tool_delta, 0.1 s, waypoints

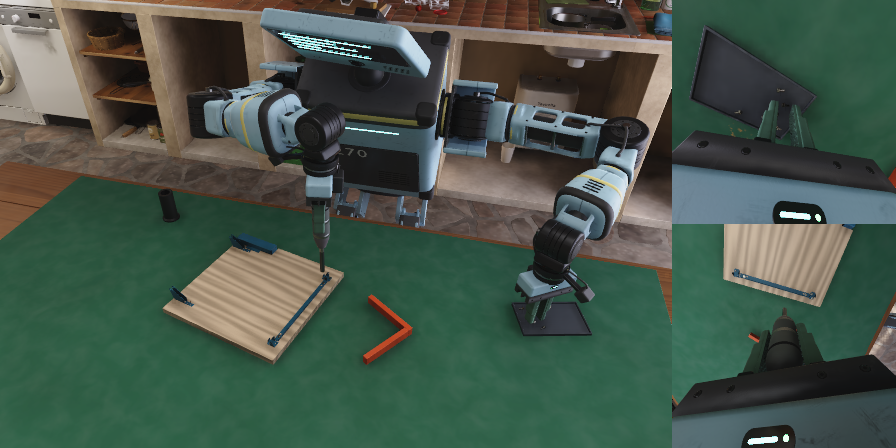R -41 635 849, -4 100 0, 2 0 100, 35. L 425 862 798, -1 100 0, -95 -1 -33, 17. Base. Camera 889, -1 60 80, 100 1 0

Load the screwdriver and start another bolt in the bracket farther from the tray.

R500500499500500500490 L501503497500500459500 B500500500
